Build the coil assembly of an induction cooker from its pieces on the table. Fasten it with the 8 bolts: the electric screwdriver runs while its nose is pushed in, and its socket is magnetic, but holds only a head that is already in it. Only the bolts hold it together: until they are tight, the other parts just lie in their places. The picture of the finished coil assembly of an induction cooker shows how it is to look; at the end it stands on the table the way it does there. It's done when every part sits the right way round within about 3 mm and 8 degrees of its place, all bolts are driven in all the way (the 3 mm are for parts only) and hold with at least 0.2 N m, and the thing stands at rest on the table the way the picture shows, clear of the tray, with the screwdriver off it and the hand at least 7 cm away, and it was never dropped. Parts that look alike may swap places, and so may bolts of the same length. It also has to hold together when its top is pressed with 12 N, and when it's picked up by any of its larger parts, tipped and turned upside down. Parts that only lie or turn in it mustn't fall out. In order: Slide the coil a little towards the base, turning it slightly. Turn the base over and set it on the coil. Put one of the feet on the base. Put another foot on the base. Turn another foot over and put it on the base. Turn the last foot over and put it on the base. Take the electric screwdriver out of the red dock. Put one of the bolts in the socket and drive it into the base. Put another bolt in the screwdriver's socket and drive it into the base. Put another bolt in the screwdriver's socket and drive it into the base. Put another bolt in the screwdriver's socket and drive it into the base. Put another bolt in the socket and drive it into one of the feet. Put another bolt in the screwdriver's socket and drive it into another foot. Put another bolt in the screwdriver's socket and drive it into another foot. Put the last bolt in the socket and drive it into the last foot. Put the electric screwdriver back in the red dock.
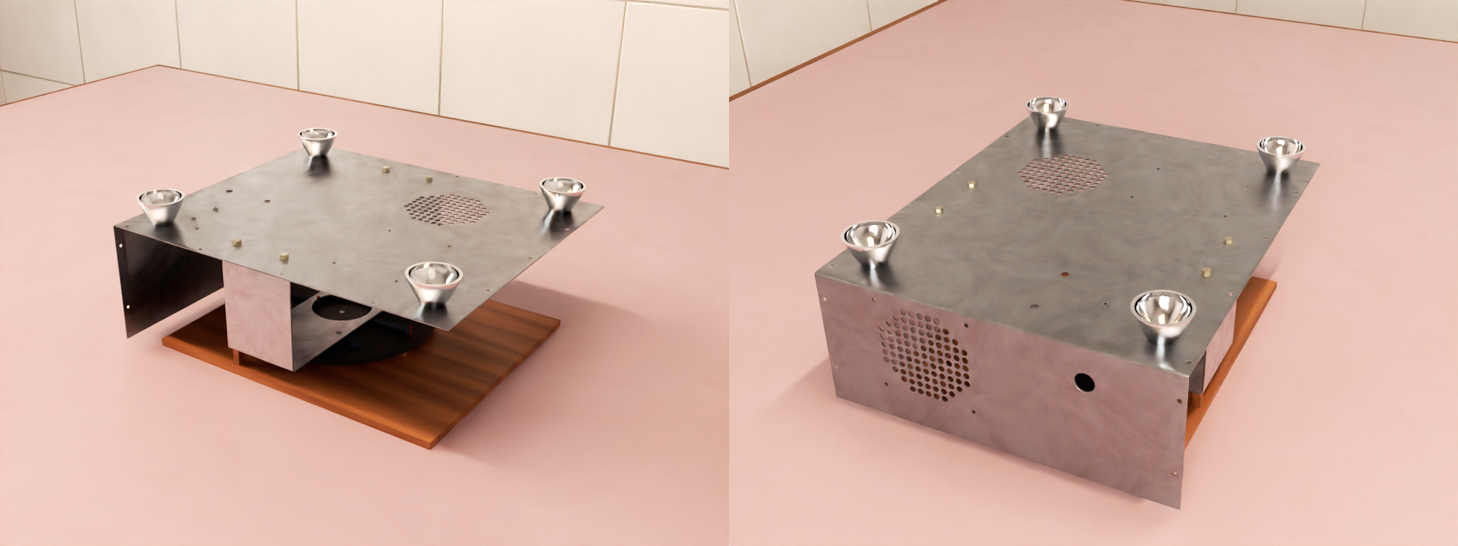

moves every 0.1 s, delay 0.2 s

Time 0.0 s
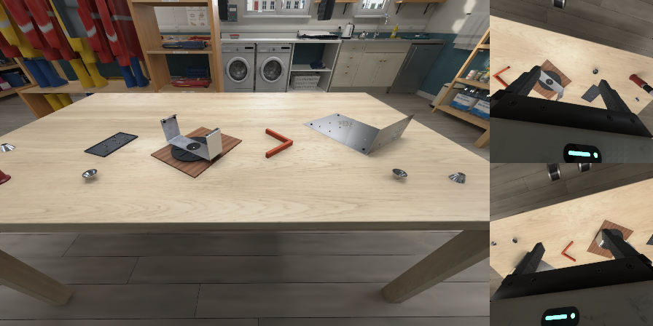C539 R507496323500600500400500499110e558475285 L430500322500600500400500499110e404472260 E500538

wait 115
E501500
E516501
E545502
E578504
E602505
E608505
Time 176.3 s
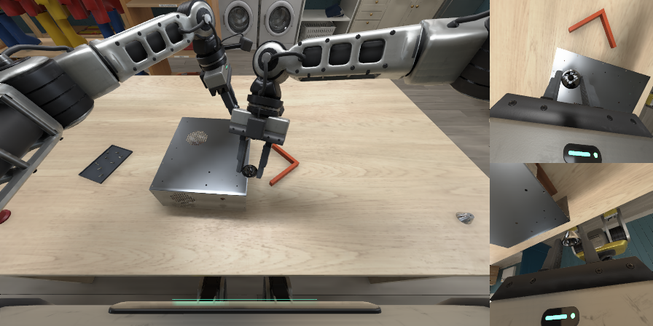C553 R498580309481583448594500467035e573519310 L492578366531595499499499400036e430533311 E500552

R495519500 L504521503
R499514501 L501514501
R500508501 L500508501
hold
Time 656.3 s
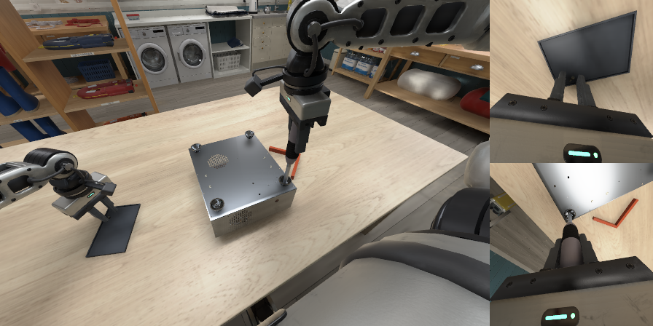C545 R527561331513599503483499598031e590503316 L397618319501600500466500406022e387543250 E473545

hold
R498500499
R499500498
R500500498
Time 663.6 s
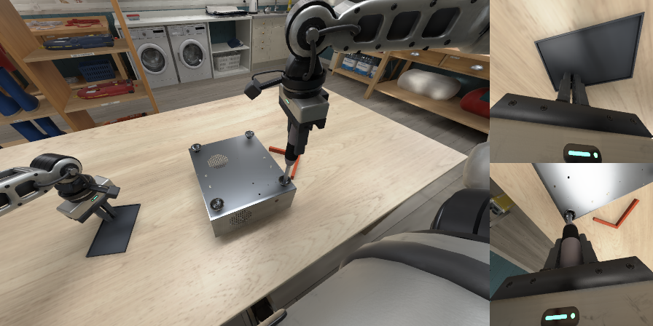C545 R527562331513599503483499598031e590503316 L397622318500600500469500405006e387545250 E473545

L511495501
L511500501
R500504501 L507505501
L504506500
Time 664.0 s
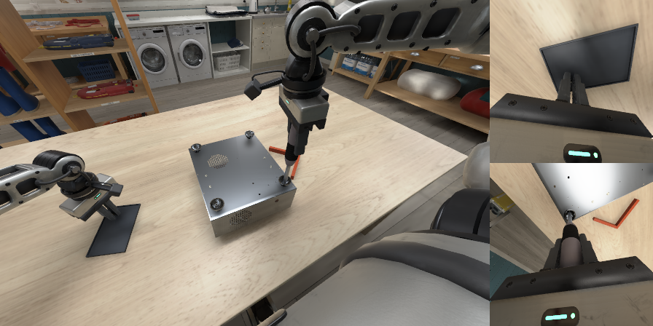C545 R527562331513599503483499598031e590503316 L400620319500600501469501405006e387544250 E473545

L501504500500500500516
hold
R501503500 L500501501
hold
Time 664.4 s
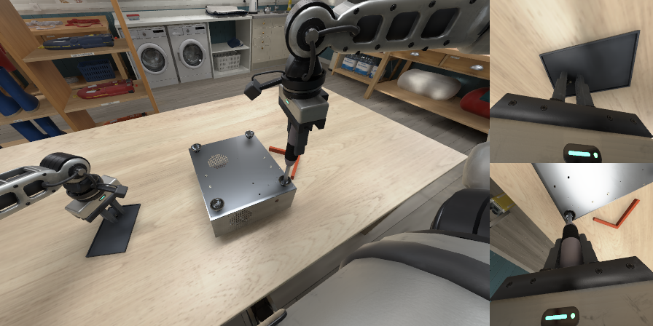C545 R527562331513599503483500598031e590503316 L402622319501600500469500405022e388545251 E473545

hold
hold
R500504500
L500498500
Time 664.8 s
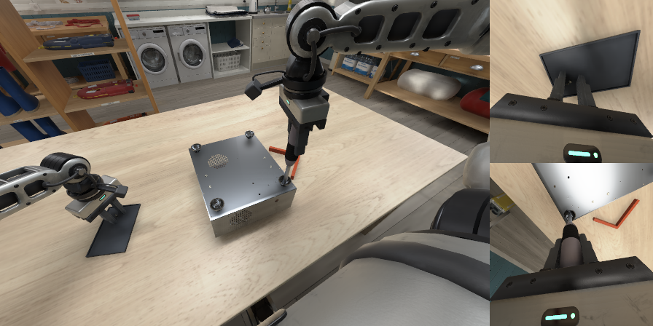C545 R527562331513599503483499598031e591504316 L402622319500600500469500405022e388545251 E473545

L499496501500502500500
R500504500 L498494502500506500500
L497495502500511500500
L495497502500514500500
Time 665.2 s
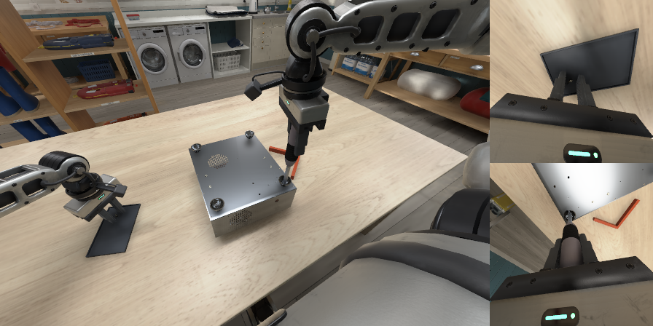C545 R527563331513599503483499598031e591504316 L401621319500600500467500406022e388545251 E473545

L493498503500516500500
L493498503500517500500
L495499503500517500500
L496499502500513500500
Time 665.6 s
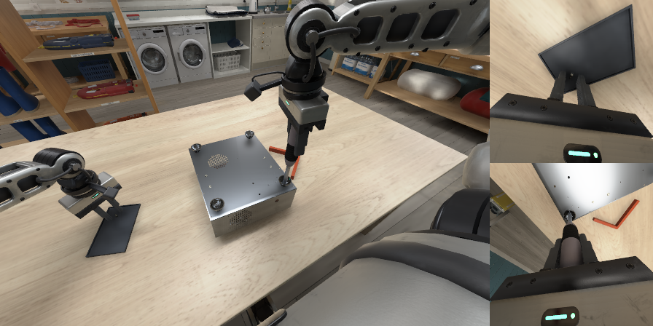C545 R527563331513599503482499598031e590504316 L399619320501600500447501415022e388544251 E473545

L497499501500508500500
hold
hold
hold
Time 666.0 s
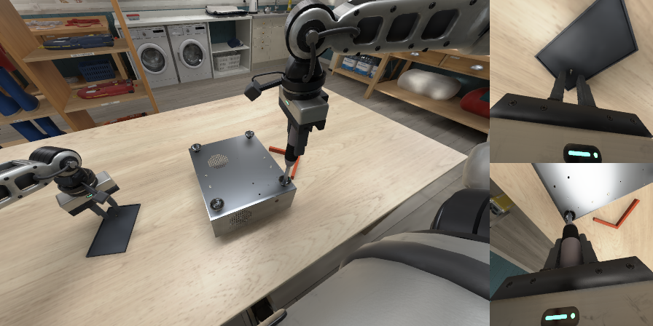C545 R527563331513599503483499598031e590504316 L398619321501600500433501426022e388544252 E473545

hold
hold
hold
hold
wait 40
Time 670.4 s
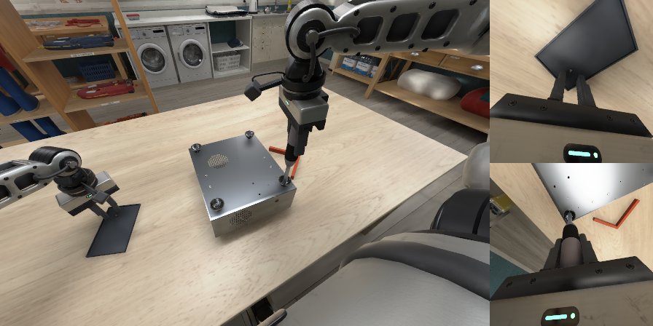C545 R527563331513599503483499598031e590504316 L397619320501600500433501425022e388544252 E473545

hold
hold
hold
hold
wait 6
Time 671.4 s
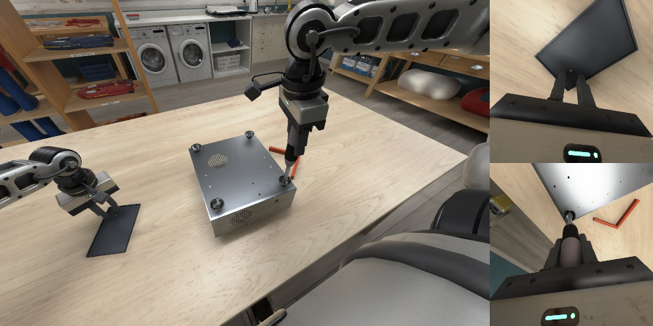C545 R527563331513599503483499598031e590504316 L397619320501600500433501425022e388544252 E473545

hold
L500501501500501500490
hold
L500503501499500500500
L499505501499499500500
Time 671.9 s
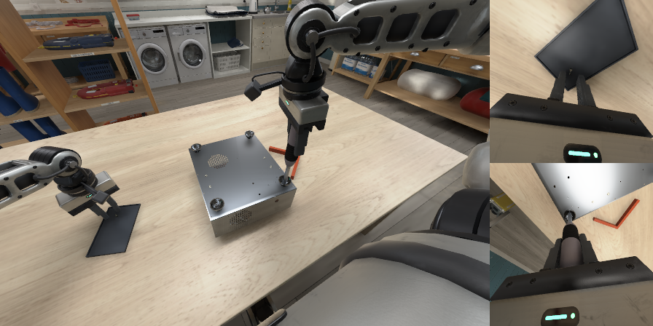C545 R527563331513599503483499598031e590504316 L397619321501600500433501426022e388544252 E473545

L499506501500498500500
L499506502
L500506502
L500505501
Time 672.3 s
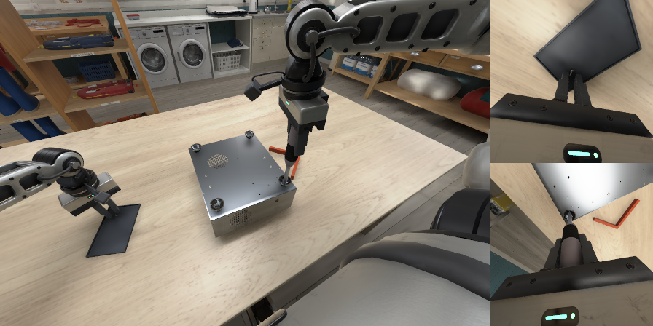C545 R527563331513599503483499598031e590504316 L397620321501600500434500425012e389545253 E473545

L500504501500499501500
hold
L500503501500500500488
hold
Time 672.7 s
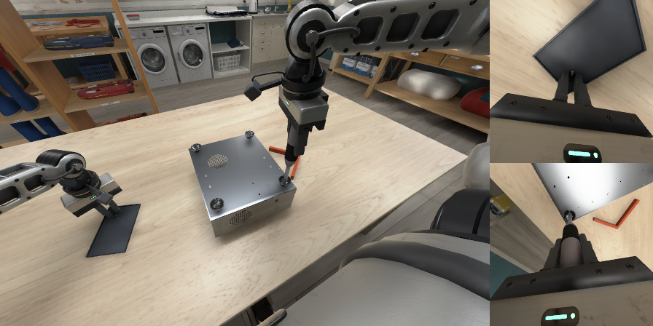C545 R527563331513599503483499598031e590504317 L397622322500600500435500424012e389545253 E473545

hold
hold
hold
hold
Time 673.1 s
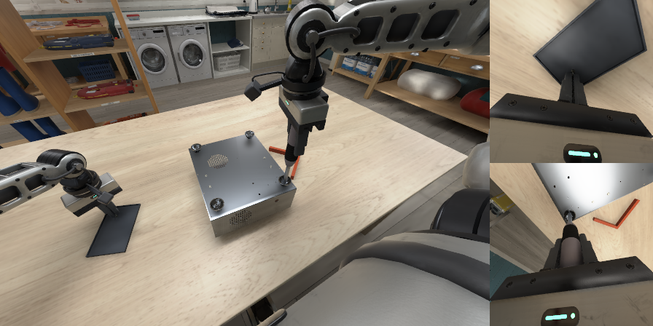C545 R527563331513599503483499598031e590504316 L397622322500600500435500424002e389545253 E473545

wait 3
L500502500
L501499500
L501495500
L500489501
R500503500 L500488500
L500491500
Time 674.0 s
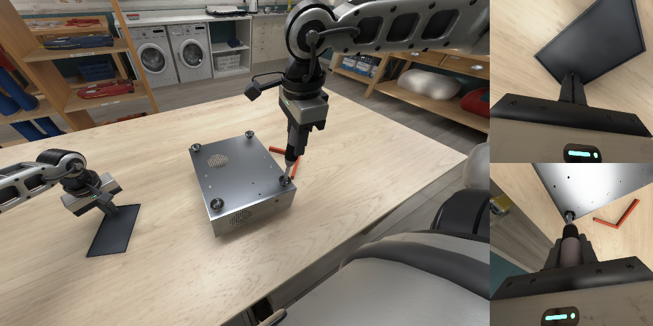C545 R527563331513599503483499598031e590504316 L397621322500600500435500424002e389545253 E473545

L500495500
hold
hold
hold
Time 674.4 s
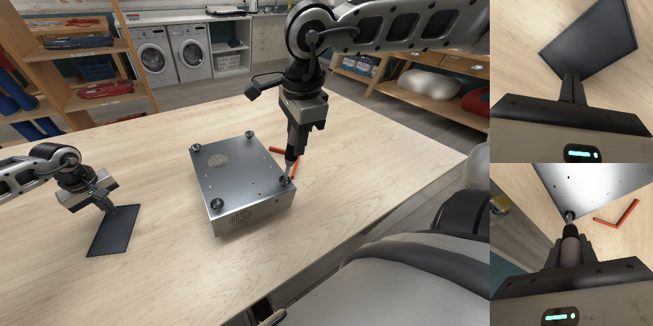C545 R527563331513599503483499598031e590504316 L397617322500600500435500424002e388543253 E473545

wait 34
R500502500
R500499500 L500499500
R500495499 L500497500
R499487499e499492497 L501494499500499499500
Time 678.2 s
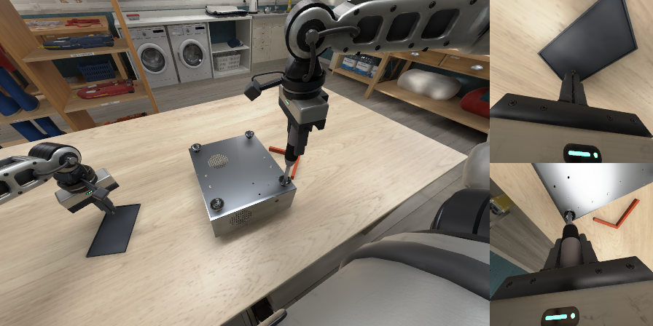C545 R527562331513599503483499598031e590504316 L397617321500600500435500424002e388543252 E473545

R497476497 L503488497501498497500
R493469493500502500500 L506478495502496494500
R489468488500504500500 L509469493503493491500
R482467483500505500500 L512462489504490488500
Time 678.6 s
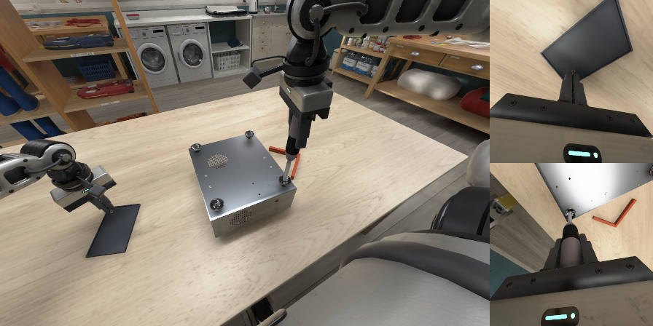C545 R526555330513599503483500599031e590501315 L398613321503600501436503423002e387542251 E473545

R476467479500506500500e478472498 L515460484504487484500
R471469476500507500500 L519461481504485481500
R468472475500507500500 L522463479504485479500
R466474474500507500500 L523466479503485477500
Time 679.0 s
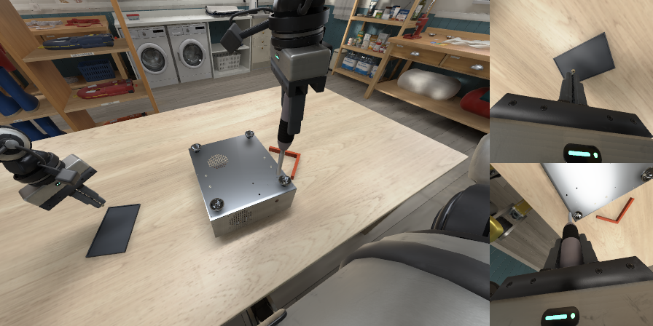C545 R517541322513599502491500600031e583491315 L404596315522597510453519414002e381537241 E473545

R464475473500508501500e466471492 L524470478502484476500
R462477472500508501500 L526474477500484475500
R459479472500508500500 L527476476500485474500
R458482474500509500500e458479487 L529478476499487473500
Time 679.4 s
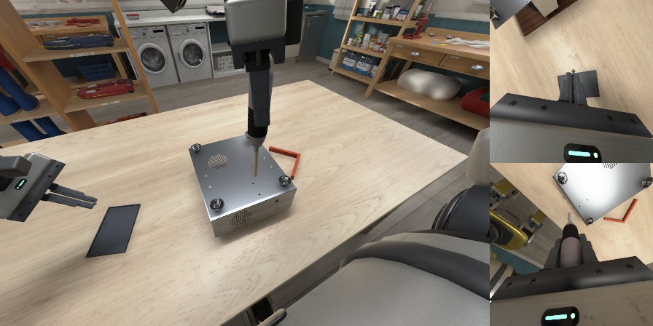C545 R502530310513599500503500600031e569479312 L414582306549584522483534407002e375537225 E473545

R458484475500509500500 L531480476497488472500e499501464
R457488475500508500500 L533483476496488471500
R455492476500509501500 L535486476495489470500
R455497477500509501500e457494484 L537491478495491470500
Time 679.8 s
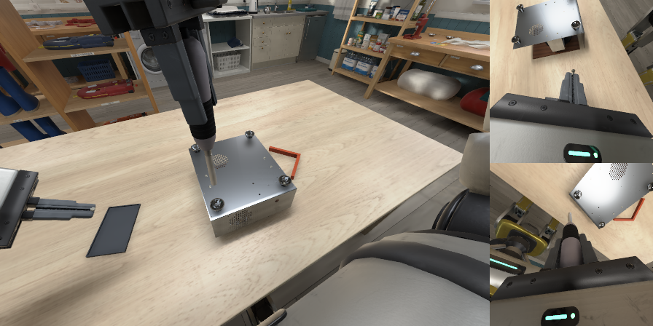C545 R484523299513599498516499599031e551469307 L427573295573560533516531406002e374538208 E473545

R458503480500508500500 L539495483495492472500
R465511486500507500500 L539499489495494475500
R472517491499506500500 L536503494495496480500
R482519495500504501500 L530505499497498487500
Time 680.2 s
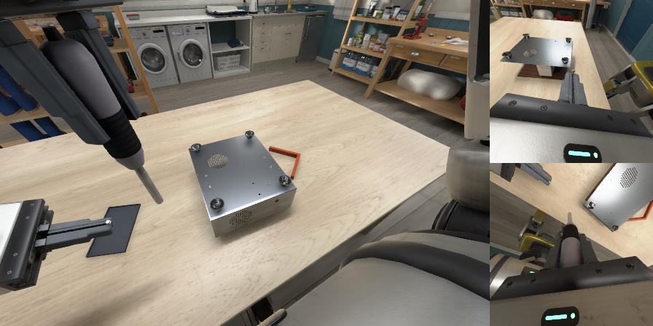C545 R465523289513599497528499596031e531466301 L444569287587528540539512409002e375540197 E473545

R490517497500502501500e490502497 L522505502499499493500
R496511498 L514503503
R499506499 L506501502
L502500501500500500500
